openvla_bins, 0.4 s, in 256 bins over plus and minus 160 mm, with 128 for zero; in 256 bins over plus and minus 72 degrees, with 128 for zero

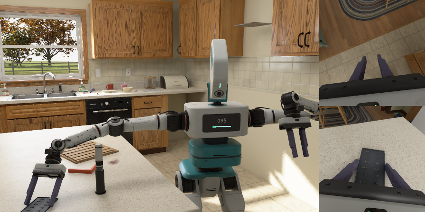R -495 400 1169, -9 81 -58, -99 -1 14, 96. L 626 215 1259, 6 96 -27, -99 3 -12, 40. Base. Camera 594, -1 -99 -16

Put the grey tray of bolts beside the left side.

127 117 126 128 128 128 171 128 128 128 128 128 128 79 128 128 128
